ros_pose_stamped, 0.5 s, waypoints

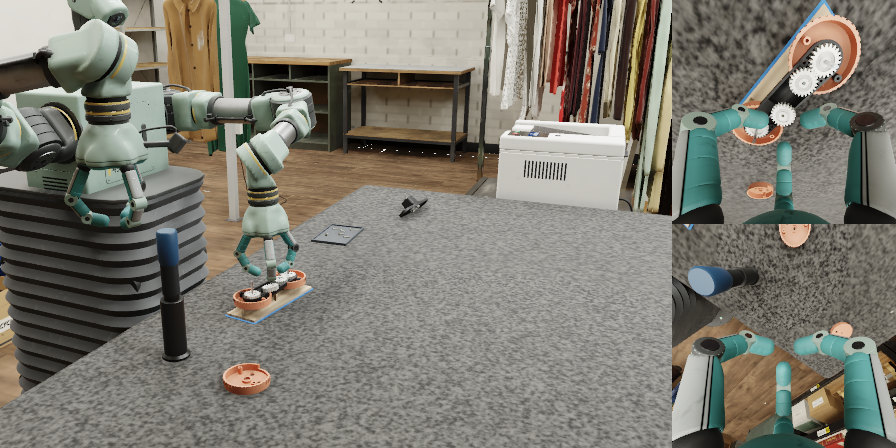R 450 -437 270, 0 0 -100, 17 -99 0, 25, tips 0 -21 133, 18 10 133, -18 10 132. L 489 -74 64, 6 -1 -100, 43 90 2, 39, tips 0 28 132, 23 -14 133, -24 -14 133. Base. Camera 1103 -1154 555, -38 88 -30, 92 40 0
right_pose: {position: {x: 0.4504, y: -0.4372, z: 0.2699}, orientation: {x: 0.996, y: 0.085, z: -0.001, w: 0.000}}
right_gripper: {position: 0.0252}
right_thumb: {thumb_x: 0.0000, thumb_y: -0.0205, thumb_z: 0.1326}
right_index: {index_x: 0.0179, index_y: 0.0103, index_z: 0.1329}
right_middle: {middle_x: -0.0180, middle_y: 0.0099, middle_z: 0.1322}
left_pose: {position: {x: 0.4892, y: -0.0738, z: 0.0641}, orientation: {x: 0.222, y: 0.975, z: 0.000, w: 0.033}}
left_gripper: {position: 0.0388}
left_thumb: {thumb_x: 0.0000, thumb_y: 0.0277, thumb_z: 0.1324}
left_index: {index_x: 0.0235, index_y: -0.0136, index_z: 0.1326}
left_middle: {middle_x: -0.0238, middle_y: -0.0136, middle_z: 0.1329}
base: {forward: 0.0000, left: 0.0000, turn_left: 0.000}

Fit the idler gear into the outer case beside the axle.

right_pose: {position: {x: 0.4506, y: -0.4371, z: 0.2699}, orientation: {x: 0.996, y: 0.085, z: -0.001, w: 0.000}}
right_thumb: {thumb_x: 0.0000, thumb_y: -0.0201, thumb_z: 0.1326}
right_index: {index_x: 0.0182, index_y: 0.0102, index_z: 0.1329}
right_middle: {middle_x: -0.0181, middle_y: 0.0100, middle_z: 0.1321}
left_pose: {position: {x: 0.4890, y: -0.0738, z: 0.0378}, orientation: {x: 0.222, y: 0.974, z: -0.001, w: 0.038}}
left_gripper: {position: 0.0392}
left_thumb: {thumb_x: 0.0000, thumb_y: 0.0276, thumb_z: 0.1324}
left_index: {index_x: 0.0235, index_y: -0.0138, index_z: 0.1321}
left_middle: {middle_x: -0.0240, middle_y: -0.0138, middle_z: 0.1330}
